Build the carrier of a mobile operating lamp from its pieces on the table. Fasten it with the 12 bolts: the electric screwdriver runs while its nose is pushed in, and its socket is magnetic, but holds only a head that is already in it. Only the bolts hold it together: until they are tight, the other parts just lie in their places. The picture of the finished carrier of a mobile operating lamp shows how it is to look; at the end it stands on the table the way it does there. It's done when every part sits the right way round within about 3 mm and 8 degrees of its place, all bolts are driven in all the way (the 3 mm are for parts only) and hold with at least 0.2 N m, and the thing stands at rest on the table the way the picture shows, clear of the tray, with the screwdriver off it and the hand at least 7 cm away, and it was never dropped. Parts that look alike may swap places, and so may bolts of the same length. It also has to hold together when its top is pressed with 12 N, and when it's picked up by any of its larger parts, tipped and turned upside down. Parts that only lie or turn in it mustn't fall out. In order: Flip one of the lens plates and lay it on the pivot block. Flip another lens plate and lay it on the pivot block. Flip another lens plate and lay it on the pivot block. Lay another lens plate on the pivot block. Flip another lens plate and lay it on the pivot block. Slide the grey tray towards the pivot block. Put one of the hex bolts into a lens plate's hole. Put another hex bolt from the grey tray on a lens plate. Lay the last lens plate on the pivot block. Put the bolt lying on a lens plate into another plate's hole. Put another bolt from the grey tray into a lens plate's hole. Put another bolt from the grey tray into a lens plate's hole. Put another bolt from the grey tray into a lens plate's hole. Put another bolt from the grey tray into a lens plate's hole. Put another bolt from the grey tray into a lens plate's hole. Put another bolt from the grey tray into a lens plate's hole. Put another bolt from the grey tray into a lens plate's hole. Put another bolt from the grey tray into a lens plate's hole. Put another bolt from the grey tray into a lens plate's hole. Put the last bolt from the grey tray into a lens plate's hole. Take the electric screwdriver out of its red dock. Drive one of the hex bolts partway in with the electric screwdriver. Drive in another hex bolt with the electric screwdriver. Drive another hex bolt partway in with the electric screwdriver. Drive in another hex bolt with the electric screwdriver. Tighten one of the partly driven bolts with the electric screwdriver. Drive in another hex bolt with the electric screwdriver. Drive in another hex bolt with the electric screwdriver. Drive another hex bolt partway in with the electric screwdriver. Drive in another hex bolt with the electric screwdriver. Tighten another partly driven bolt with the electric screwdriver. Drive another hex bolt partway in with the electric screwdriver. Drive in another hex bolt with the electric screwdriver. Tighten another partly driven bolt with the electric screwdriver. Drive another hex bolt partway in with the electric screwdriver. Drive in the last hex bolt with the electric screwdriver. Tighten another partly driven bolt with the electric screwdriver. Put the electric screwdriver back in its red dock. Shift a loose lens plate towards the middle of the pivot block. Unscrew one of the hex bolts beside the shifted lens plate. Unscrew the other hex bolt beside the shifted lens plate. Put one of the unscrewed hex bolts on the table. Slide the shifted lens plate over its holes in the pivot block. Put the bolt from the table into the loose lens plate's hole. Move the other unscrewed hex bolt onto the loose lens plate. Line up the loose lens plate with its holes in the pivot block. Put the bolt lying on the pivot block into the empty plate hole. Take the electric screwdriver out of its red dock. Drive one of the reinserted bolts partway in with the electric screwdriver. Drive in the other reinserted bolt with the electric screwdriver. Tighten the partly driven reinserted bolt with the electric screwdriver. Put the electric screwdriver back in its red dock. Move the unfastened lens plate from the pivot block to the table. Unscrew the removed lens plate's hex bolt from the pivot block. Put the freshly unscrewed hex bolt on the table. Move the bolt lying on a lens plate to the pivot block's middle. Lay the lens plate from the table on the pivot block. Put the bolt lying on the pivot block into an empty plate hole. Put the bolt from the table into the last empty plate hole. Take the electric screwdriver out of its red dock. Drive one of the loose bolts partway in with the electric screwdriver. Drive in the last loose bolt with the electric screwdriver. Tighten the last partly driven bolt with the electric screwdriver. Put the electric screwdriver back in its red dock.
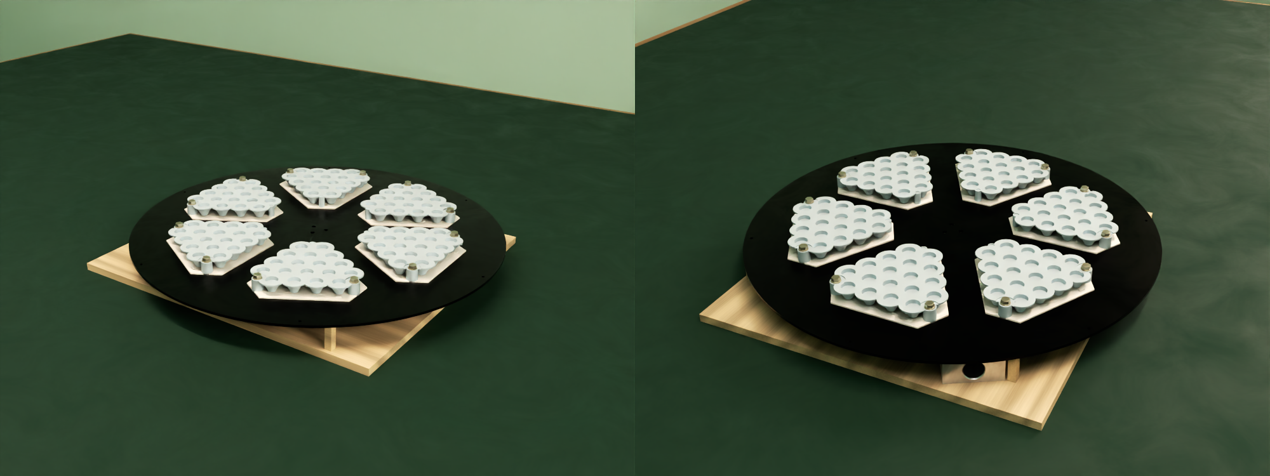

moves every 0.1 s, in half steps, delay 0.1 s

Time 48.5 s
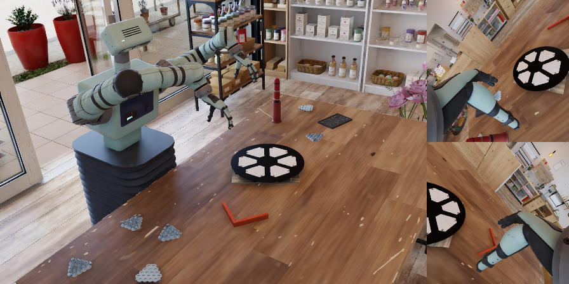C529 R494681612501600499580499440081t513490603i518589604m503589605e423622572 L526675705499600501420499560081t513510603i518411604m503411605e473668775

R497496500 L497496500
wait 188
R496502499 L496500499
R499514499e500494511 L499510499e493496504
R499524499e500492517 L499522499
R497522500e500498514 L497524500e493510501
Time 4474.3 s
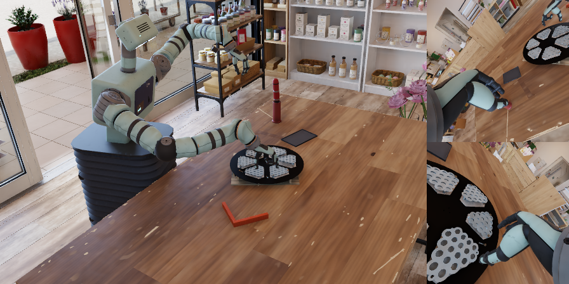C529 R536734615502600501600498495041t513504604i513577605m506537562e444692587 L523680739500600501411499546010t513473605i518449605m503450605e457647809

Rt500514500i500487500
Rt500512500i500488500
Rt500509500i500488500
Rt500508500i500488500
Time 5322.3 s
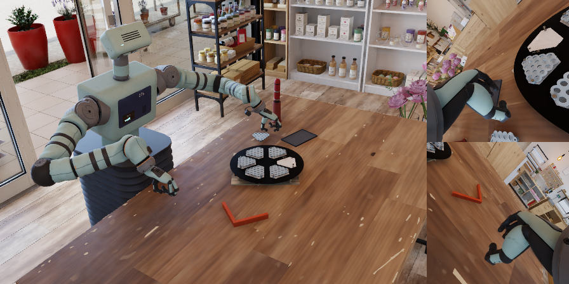C529 R444717553502600500589498454018t514518591i514560592m505536562e351683546 L553732682499600503403498523013t514478591i514443592m505464563e495699753

L515480432500538500500t500492495i502514493m501500497
L515484432499536501500t502484492i504521489
L516488434499536501500t502482492i503518491m500500497
L521498430499536501500t502488496i501507498m500500497
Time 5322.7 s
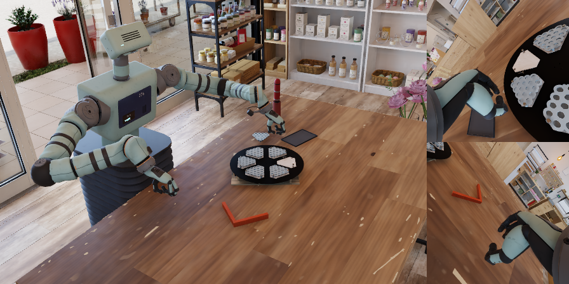C529 R444717553502600500589498454018t514518591i514560592m505536562e351683546 L557729667498600504413497549000t515468586i517458584m506464560e500700742

L523510424499536501500t499508504i497488507m500500502
L525518414499536499500i497487506m500500504
L525522406499534499500t499509504
L525522406499532501500
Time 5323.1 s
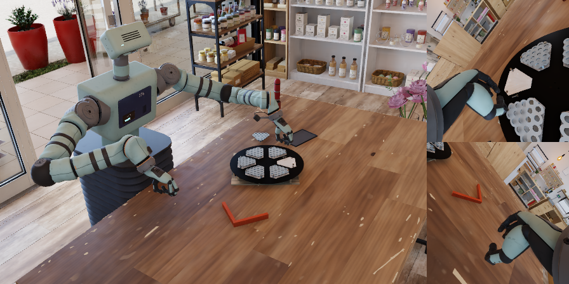C529 R444717553502600500589498454018t514518591i514560592m505536562e351683546 L563734648498600504429495571006t514474589i515446591m505464562e504702723

L524522410499530501500
L519520428499526499500
L510514451500518497500
L505506473500510497500
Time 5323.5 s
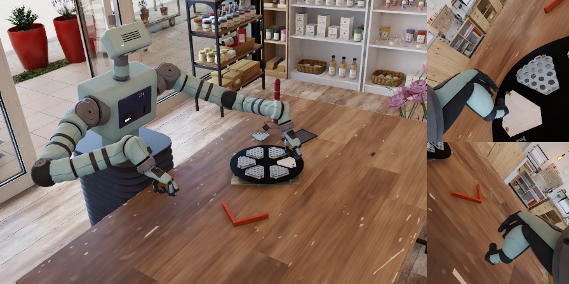C529 R444717553502600500589498454018t514518591i514560592m505536562e351683546 L568738631497600505444494583009t514476590i514445592m505464563e505700704

hold
hold
hold
hold
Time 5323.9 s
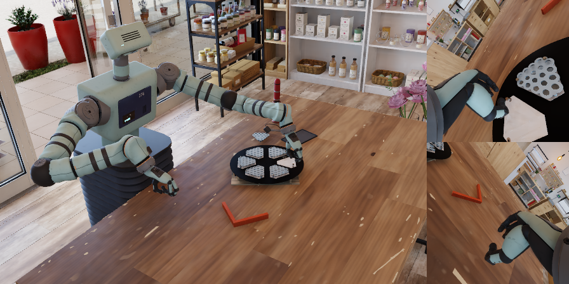C529 R444717553502600500589498454018t514518591i514560592m505536562e351683546 L568739630498600505446495584009t514476590i514445592m505464563e505699702

hold
R499494501 L499494501
Le503506497
L497494503e508518500
R499496501 Le513526504
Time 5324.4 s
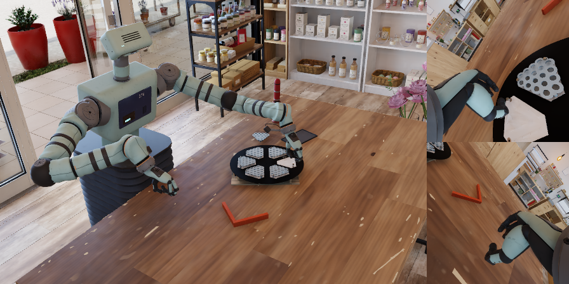C529 R444717553502600500589498454018t514518591i514560592m505536562e351684545 L568739630498600505446495584009t514476590i514445592m505464563e506701703

Le517528506
Le518530504
Le520532503
Le518530502
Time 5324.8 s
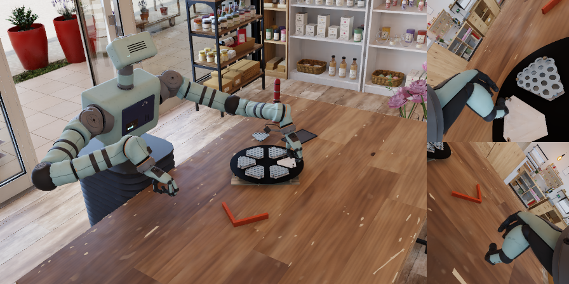C529 R444717553502600500589498454018t514518591i514560592m505536562e352686543 L568739630499600505445495584009t514476590i514445592m505464563e510708705

R497496503 L499496501e517526500
R499498501 Le516522499
L499498501
R499498501
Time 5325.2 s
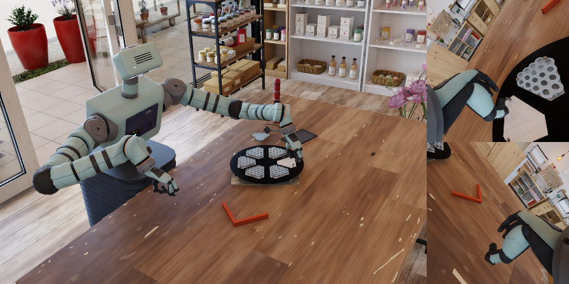C529 R444717553502600500589498454018t514518591i514560592m505536562e353688541 L568739630498600505445495584009t514476590i514445592m505464563e513713706

hold
R497500503
hold
hold
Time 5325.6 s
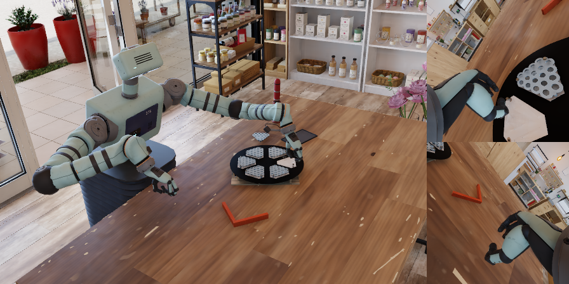C529 R444717553502600500589498454018t514518591i514560592m505536562e353688541 L568739630499600505446495584009t514476590i514445592m505464563e513713706

L499498501
hold
hold
hold
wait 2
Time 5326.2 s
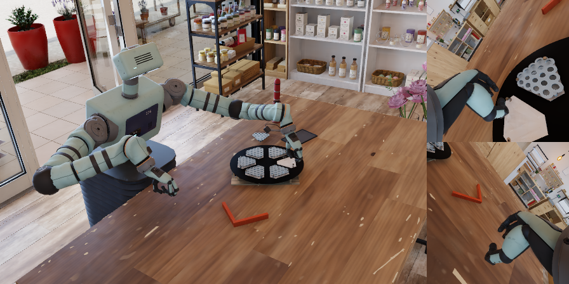C529 R444717553502600500589498454018t514518591i514560592m505536562e353688541 L568739630498600505446495584009t514476590i514445592m505464563e513713706

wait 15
Lt500499500i500501500
L499500501t501498499i501502499m500500499
L497504503t501495498i501505498m500500498
L497508503t501500500i500501500m500499500
L497510503t500501501
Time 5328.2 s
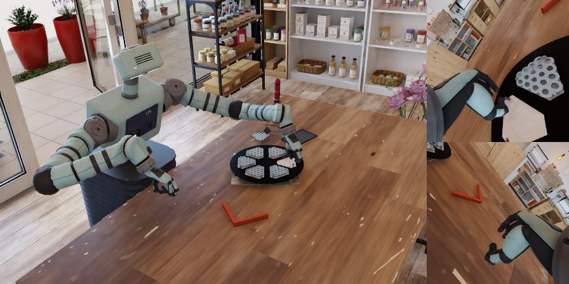C529 R444717553502600500589498454018t514518591i514560592m505536562e353688541 L568740630498600505446495584004t515473589i515448590m505464561e513714706

L497510503m500500501
L496508501
hold
hold
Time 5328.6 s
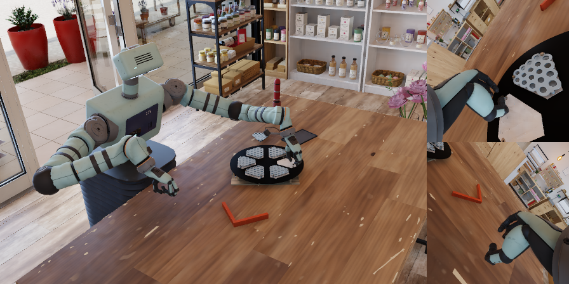C529 R444717553502600500589498454018t514518591i514560592m505536562e353688541 L568743630498600505446495584007t515475591i515447591m505464562e512715707

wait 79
L497500503
L499502504
L499502504
L497502503
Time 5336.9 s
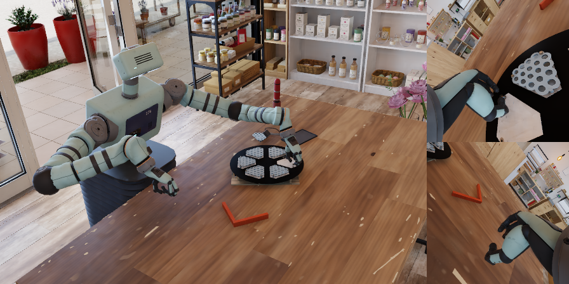C529 R444717553502600500589498454018t514518591i514560592m505536562e353688541 L568744630498600505446495584007t515475591i515447591m505464562e512715707

hold
L499498501
hold
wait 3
L499496501499508501500
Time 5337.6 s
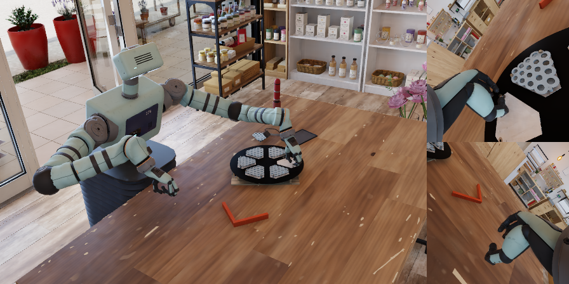C529 R444717553502600500589498454018t514518591i514560592m505536562e353688541 L568744630498600505446495584007t515475591i515447591m505464562e512716707

L499496501499520501500e504504490
L499498501500536500500
L500498500500552500500
L499494499500560500500
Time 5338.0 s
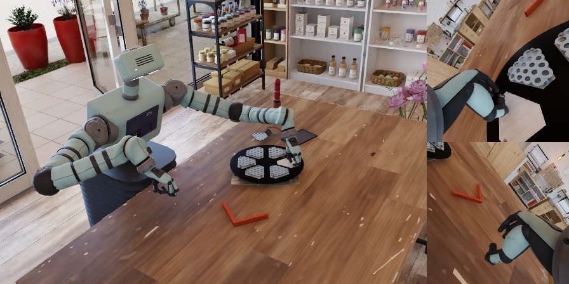C529 R444717553502600500589498454018t514518591i514560592m505536562e353688541 L568744630499600505470495595007t515475591i515447591m505464562e513715705

L496496501500562500500
L496496501499556499500
L497498500499544499500
L499496501500528500500
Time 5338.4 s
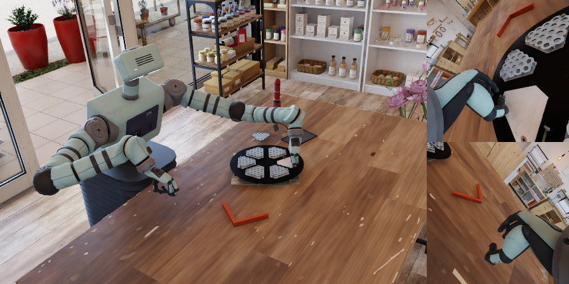C529 R444717553502600500589498454018t514518591i514560592m505536562e353688541 L567744629501600504511496599007t515475591i515447591m505464562e514710696

hold
L497496503
hold
hold
hold
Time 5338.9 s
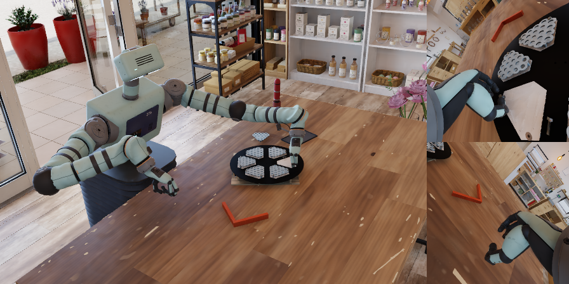C529 R444717553502600500589498454018t514518591i514560592m505536562e353688541 L567744629501600504516495599007t515475591i515447591m505464562e514709694

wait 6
Lt500496500i500503500
L496496504t500494500i501505500
L494496506
Li501505500
Li500505500
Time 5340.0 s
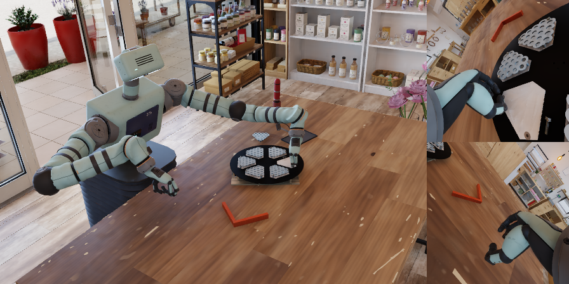C529 R444717553502600500589498454018t514518591i514560592m505536562e353688541 L567744629501600504516495599000t515469591i516451592m505464562e514709695

Lt500498500i500505500
Lt500497500i500500499
Lt500496499i500499499
Lt500496499
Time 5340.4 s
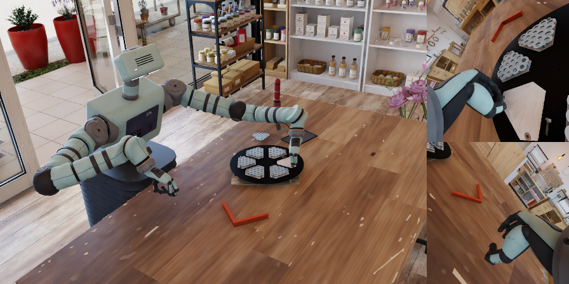C529 R444717553502600500589498454018t514518591i514560592m505536562e353688541 L567744629501600505516495599000t515467591i515453592m505464562e514709695

Lt500500499i500502499
L496498501t500499498i501506498m500500498
Lt500498498m500500497
L497498503500498500500
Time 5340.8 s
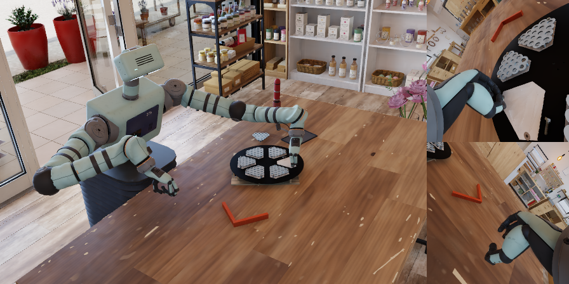C529 R444717553502600500589498454018t514518591i514560592m505536562e353688541 L566744629501600504516495599000t514467590i516453592m505464561e514709695

L499498504500490500500t501496498m500500497
L499498504500478500500m500500497
L499498504500464500500
L499498504500454500500m500500497
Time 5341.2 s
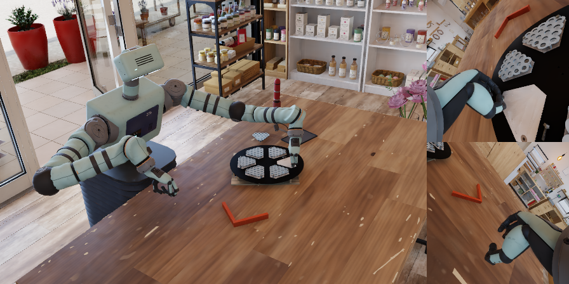C529 R444717553502600500589498454018t514518591i514560592m505536562e353688541 L567744629500600505500495600000t514467590i516453592m506464557e514712699

L499498504500450500500
L499498504500448500500m500500498
L499498504499448499500m500499498
L499498504499450499500t501497499
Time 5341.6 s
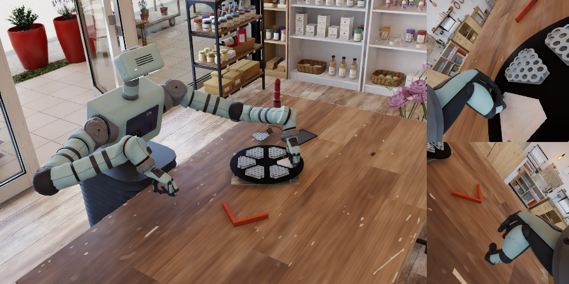C529 R444717553502600500589498454018t514518591i514560592m505536562e353688541 L567744630499600505462495592000t515467590i516453592m506463555e513716706

L500498506500450500500i501505497
L500498506500448500500
L500498506500448500500
L497498506500448500500
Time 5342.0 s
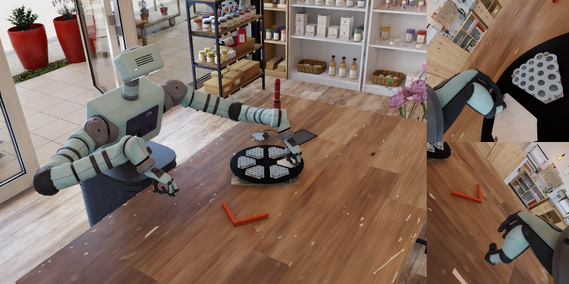C529 R444717553502600500589498454018t514518591i514560592m505536562e353688541 L568744631497600504429495570000t515467590i516453592m506463554e513716708

L496498504500448500500
L496498501500450500500t500498499
L497498503500450500500
L497496503500448500500
